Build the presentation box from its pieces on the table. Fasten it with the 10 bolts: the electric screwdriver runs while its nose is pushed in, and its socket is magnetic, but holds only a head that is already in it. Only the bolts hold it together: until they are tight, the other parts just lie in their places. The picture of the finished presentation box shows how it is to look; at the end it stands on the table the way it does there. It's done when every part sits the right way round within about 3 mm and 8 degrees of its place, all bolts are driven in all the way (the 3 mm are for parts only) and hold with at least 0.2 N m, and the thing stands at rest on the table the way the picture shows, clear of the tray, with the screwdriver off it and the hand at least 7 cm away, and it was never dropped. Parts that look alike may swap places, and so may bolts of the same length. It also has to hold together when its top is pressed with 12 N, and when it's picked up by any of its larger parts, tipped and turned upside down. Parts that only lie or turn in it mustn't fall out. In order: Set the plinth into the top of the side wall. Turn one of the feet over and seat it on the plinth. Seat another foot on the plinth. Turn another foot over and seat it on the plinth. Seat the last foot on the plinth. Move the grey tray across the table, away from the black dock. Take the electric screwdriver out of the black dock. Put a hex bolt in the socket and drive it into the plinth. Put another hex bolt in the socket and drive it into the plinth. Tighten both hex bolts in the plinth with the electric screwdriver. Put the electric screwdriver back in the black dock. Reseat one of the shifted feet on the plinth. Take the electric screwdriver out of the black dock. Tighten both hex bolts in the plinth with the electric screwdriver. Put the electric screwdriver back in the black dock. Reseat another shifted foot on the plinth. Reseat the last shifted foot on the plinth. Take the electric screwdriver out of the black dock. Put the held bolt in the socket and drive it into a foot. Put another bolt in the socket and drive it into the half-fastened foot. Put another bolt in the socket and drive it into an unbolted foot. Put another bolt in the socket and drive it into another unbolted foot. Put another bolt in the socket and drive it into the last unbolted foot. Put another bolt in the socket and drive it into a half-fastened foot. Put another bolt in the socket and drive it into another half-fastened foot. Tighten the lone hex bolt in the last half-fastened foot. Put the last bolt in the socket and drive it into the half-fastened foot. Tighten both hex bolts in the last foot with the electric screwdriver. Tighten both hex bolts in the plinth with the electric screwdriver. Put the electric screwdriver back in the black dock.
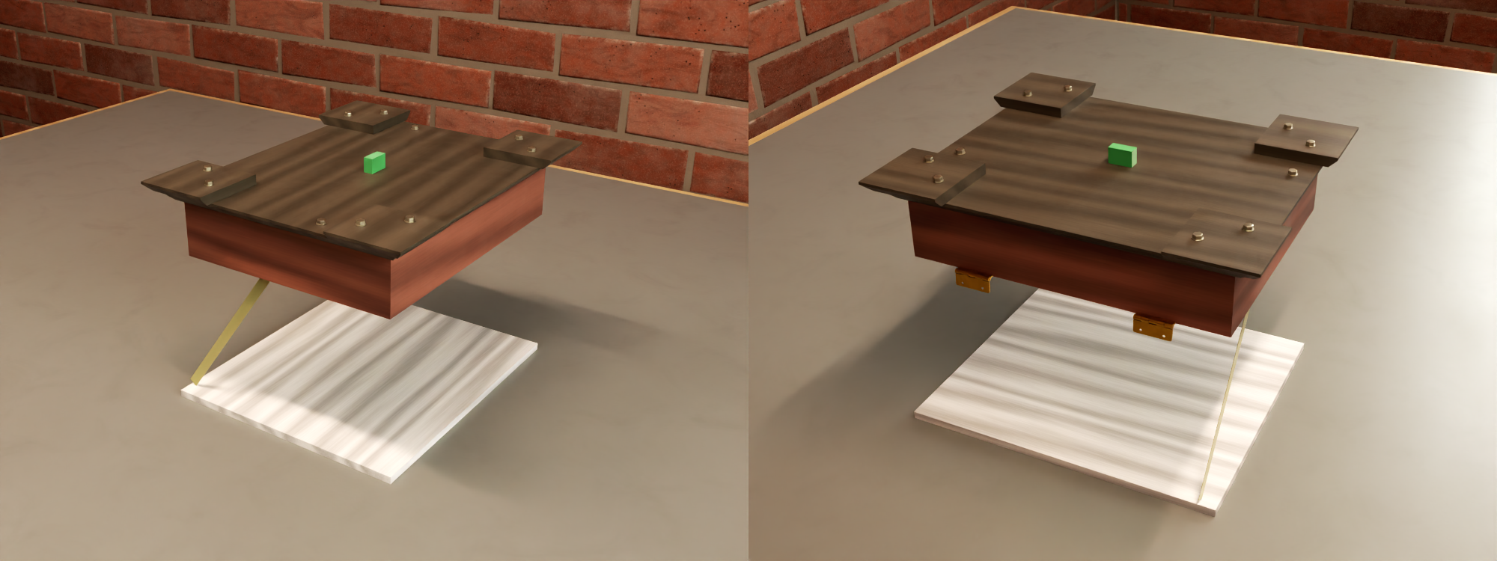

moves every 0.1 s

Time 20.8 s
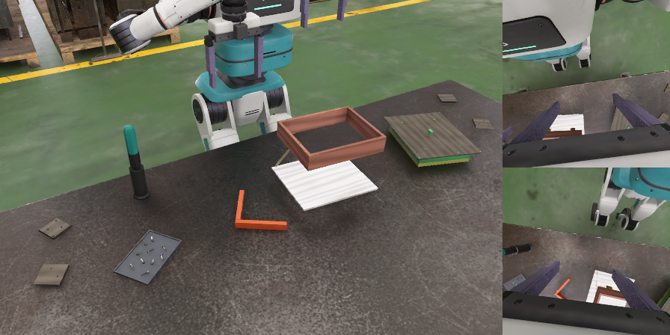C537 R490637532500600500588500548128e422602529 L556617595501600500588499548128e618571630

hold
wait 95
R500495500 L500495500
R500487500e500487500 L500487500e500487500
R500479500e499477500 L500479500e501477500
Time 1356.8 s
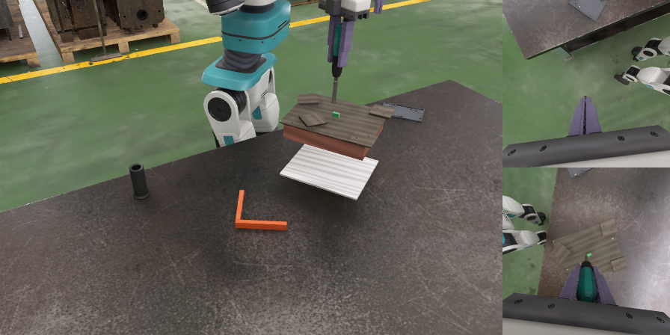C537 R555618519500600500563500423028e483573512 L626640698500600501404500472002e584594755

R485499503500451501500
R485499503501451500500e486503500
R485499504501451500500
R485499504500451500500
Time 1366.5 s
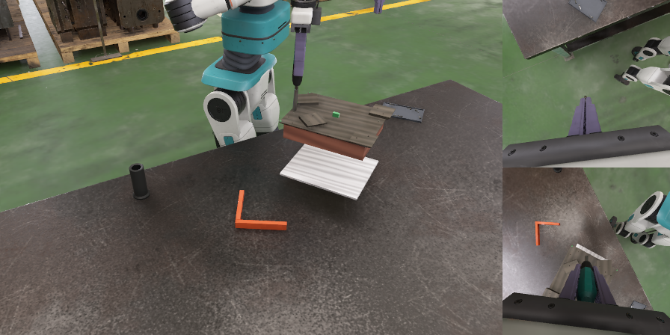C537 R532627524500600500516500599028e462583514 L626640698500600501404500472002e584594755

R500503500500512500500
R500502499500521500500
R500503499500524500500
R500502499500525500500
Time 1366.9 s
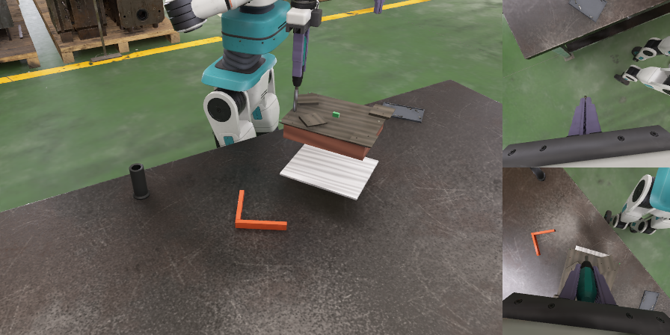C537 R532627524500600500541501591028e461583514 L626640698500600501404500472002e584594755

R499502498500525500500
R499502498500525500500
R498502498500526500500e496498501
R498502498500526500500
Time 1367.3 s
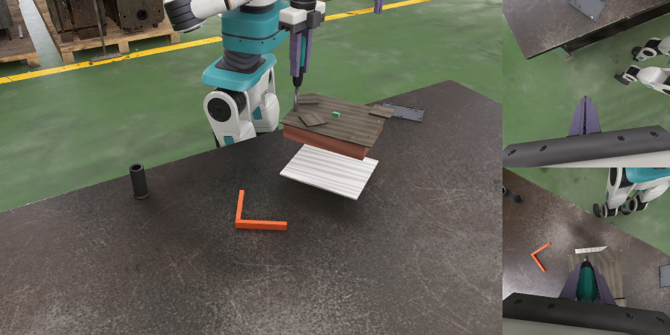C537 R532627523500600500572500569028e461583514 L626640698500600501404500472002e584594755

R499502499500525500500
R500502500500525501500
R500502500500525501500
R499502500500524500500
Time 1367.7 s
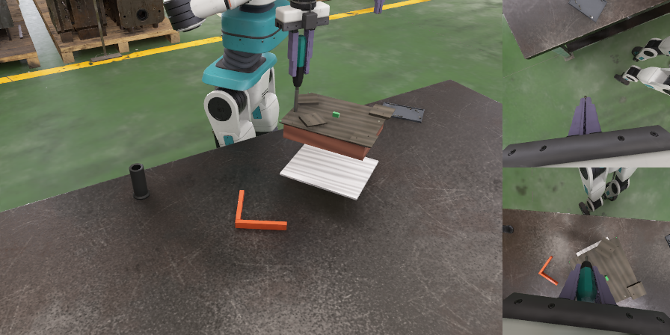C537 R532627523500600499593501538028e461582514 L626640698500600501404500472002e584593755

R498502500501520500500
R498502499501515500500
hold
R499502500500502501500
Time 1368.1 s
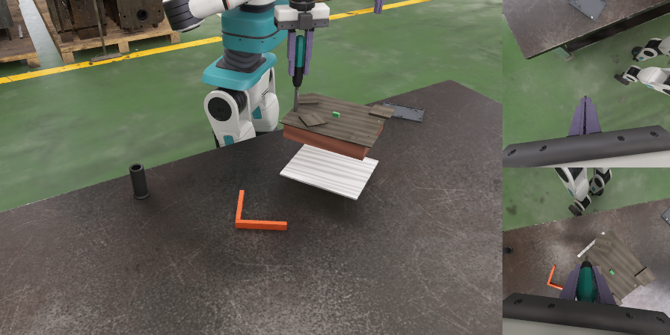C537 R532627523500600500599500516028e460583514 L626640698500600501404500472002e584593755

hold
hold
hold
hold
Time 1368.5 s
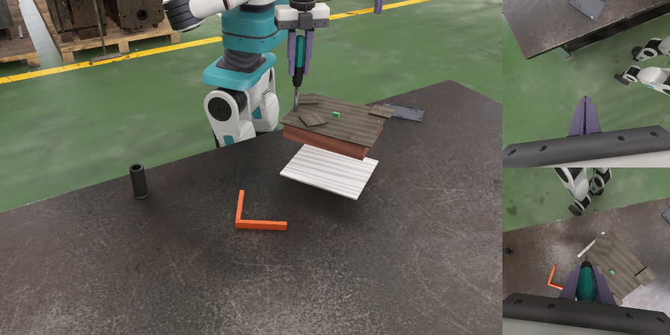C537 R532627523500600500599500516028e460583514 L626640698500600501404500472002e584593755

R499501500
R499500500
R499498500
R499497500
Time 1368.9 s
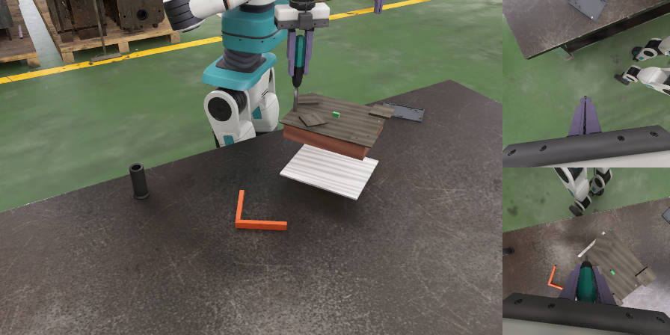C537 R531627523499600500599501516028e460583514 L626640698500600501404500472002e584594755

R500497500
hold
hold
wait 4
R500500500
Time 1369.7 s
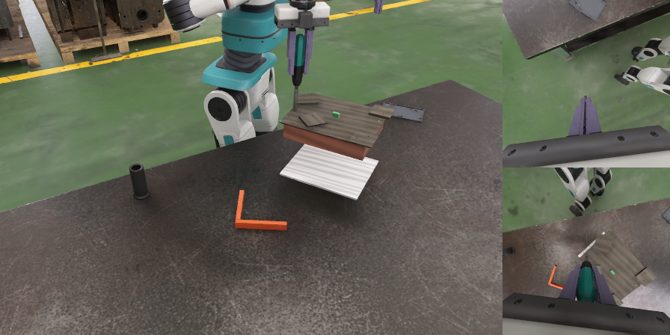C537 R531626523499600500599501516028e461583514 L626640698500600501404500472002e584593755

R501501500
R501503500500499500500
R501503501500491500500
R501503501500481500500
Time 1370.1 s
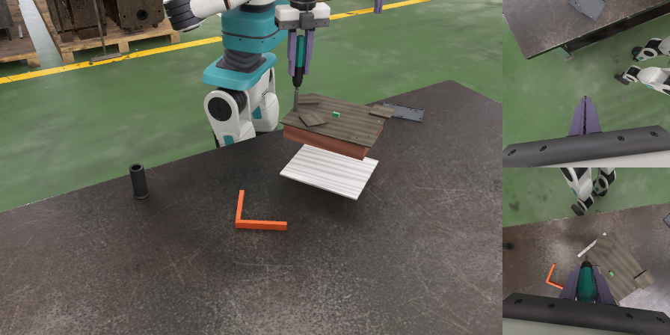C537 R532627523499600499597501525028e461583514 L626640698500600501404500472002e584593755

R501503502501476500500
R500502502501475500500
R500502502500474499500
R500502501500474500500
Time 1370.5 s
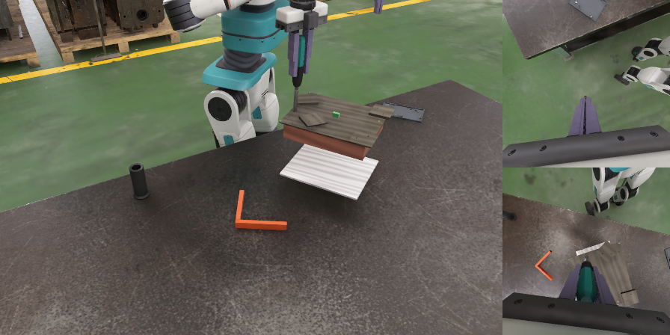C537 R532627523500600499580501560028e461583514 L626640698500600501404500472002e584593755

R500502500501475500500
R500502500501475500500
R501502501500475500500
R501502501500474500500
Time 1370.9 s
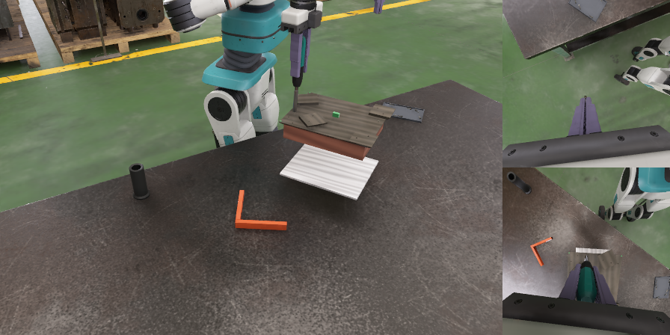C537 R532628523500600499552501585028e461583514 L626640698500600501404500472002e584593755

R501502502501474500500
R501500502501476500500
R500500502500479500500
R500500502501484500500
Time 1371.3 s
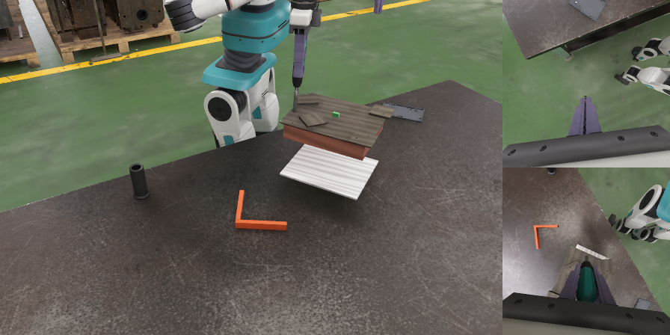C537 R532628524500600499520501598028e461583514 L626640698500600501404500472002e584593755

R499500501501492500500
hold
R500500501501500500500
hold
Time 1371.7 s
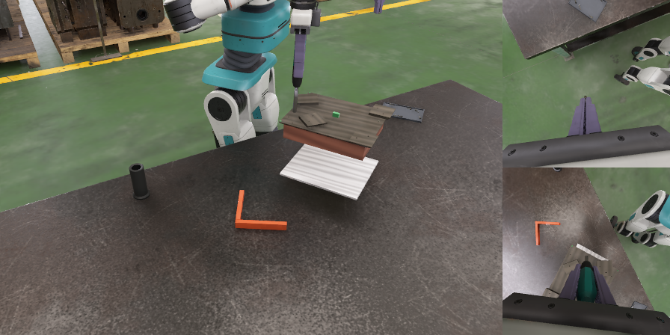C537 R532628524500600499516501599028e461583514 L626640698500600501404500472002e584593755

R500500501501500500500
R500500501501504500500
R500500500501522500500
R499500499501542500500
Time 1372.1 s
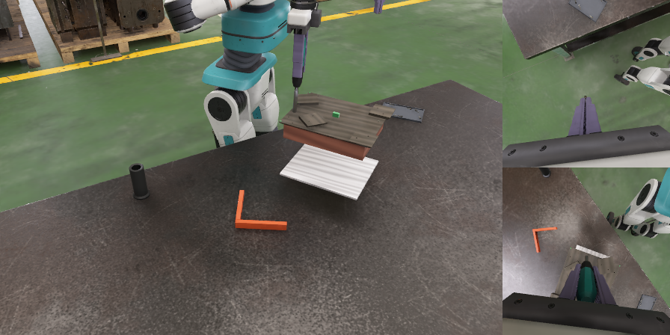C537 R532628524500600499538501592028e461583514 L626640698500600501404500472002e584593755

R499500498501551500500
R499500499501552500500
R499500499501552500500
R499500500501552499500
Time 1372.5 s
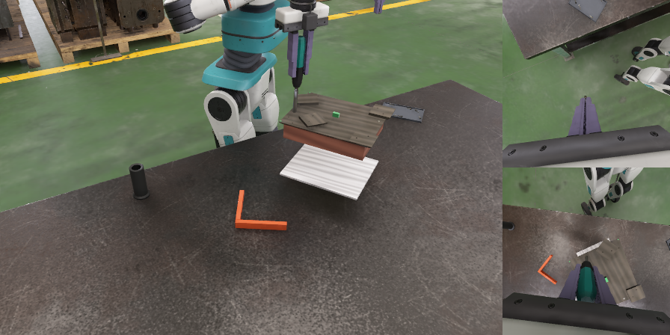C537 R532628523499600499593501537028e461583514 L626640698500600501404500472002e584593755

R498500500500553499500
R499500500500553499500
R499500500501553499500
R499500500501552499500
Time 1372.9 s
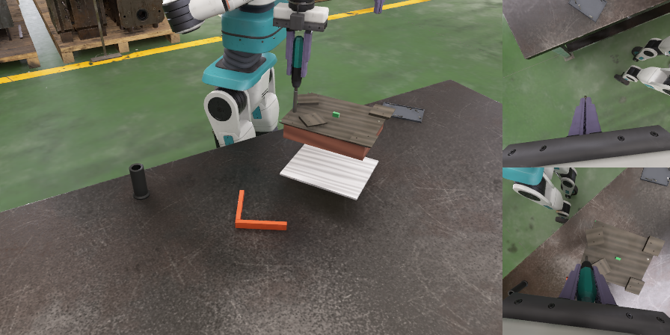C537 R531628522499600500591500458028e460584514 L626640698500600501404500472002e584593755

R499500501500552499500
R499500501500553499500
R499500501500553499500
R500500501500552499500
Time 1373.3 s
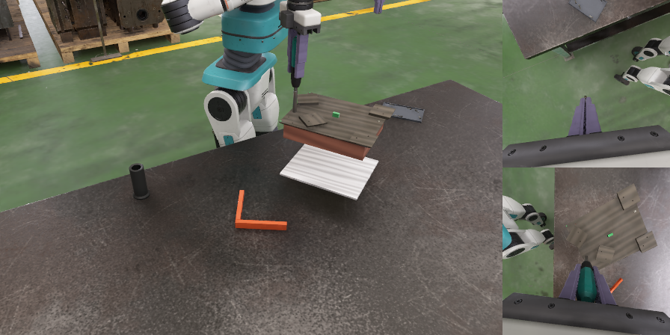C537 R530628523500600500533500406028e459584515 L626640698500600501404500472002e584593755

R500500502500552500500
R501500502500553500500
R501500502499553499500
R501500502499552499500
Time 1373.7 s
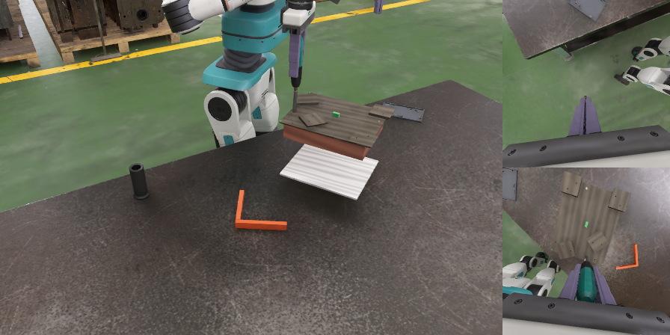C537 R530628524500600500455500411028e460584514 L626640698500600501404500472002e584593755

R501500501500552499500
R502500501500553500500
R502500501500553500500e500497500
R502500501499552500500
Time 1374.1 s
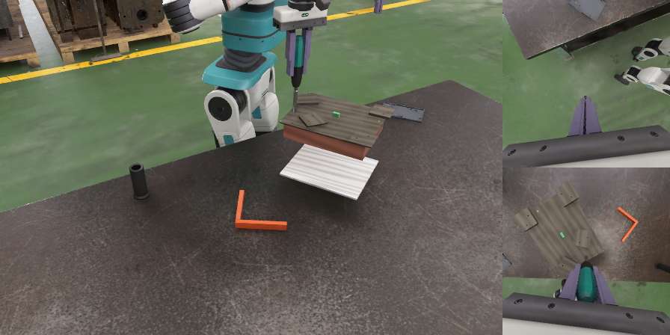C537 R530628525500600500404500471028e460584514 L626640698500600501404500472002e584593755

R501500501499552500500
R501500500500553500500
R501500500500553500500
R501500500500549500500
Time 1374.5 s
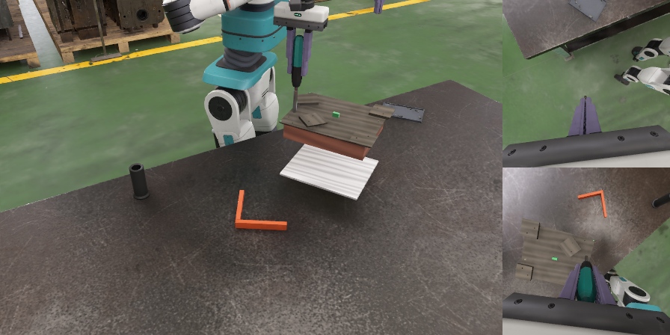C537 R531628525501600500413501548028e460583514 L626640698500600501404500472002e584593756

R501500500500530500500
hold
hold
hold
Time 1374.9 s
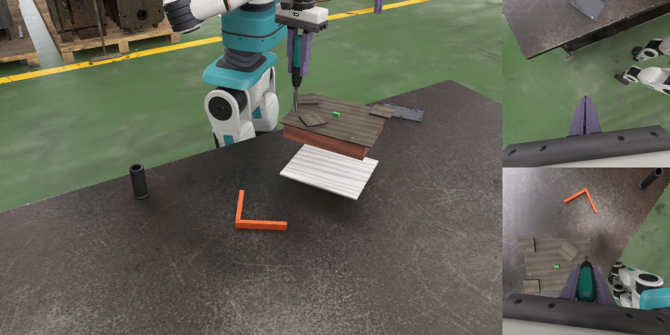C537 R531628525501600500422501563028e460584514 L626640698500600501404500472002e584593756

hold
R500499501
R500497501
R500496500
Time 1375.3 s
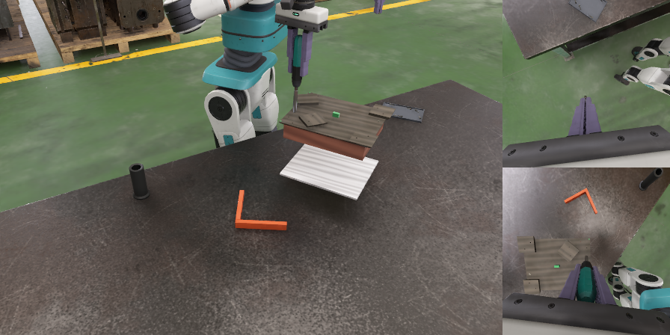C537 R531627525500600500422501562028e461584514 L626640698500600501404500472002e584593756

R500494501
R500495501500494500500
R501497500500480500500
R500499500500467501500
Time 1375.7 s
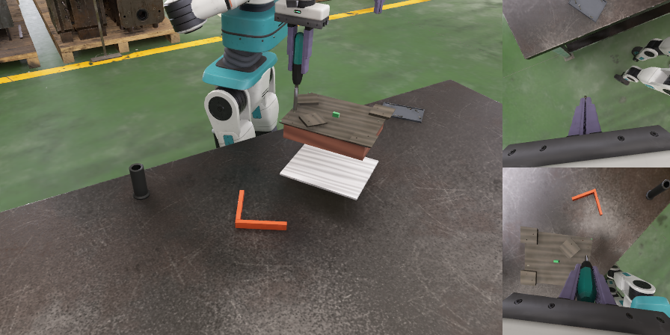C537 R531626525500600500411500545028e461583514 L626640698500600501404500472002e584593756

R500500499499459500500
R500500499499454500500
R500499499500453500500
R501499500500453500500
